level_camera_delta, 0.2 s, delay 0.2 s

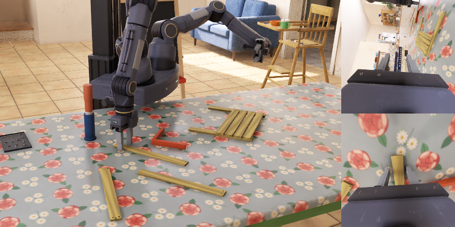R -152 668 1430, 0 100 0, 48 0 88, 46. L 421 465 2035, -33 0 -94, 0 100 1, 46. Base. Camera 1446, 1 36 93, 100 -2 0

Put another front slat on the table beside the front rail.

R512476493499529500508 L500500500500500500500
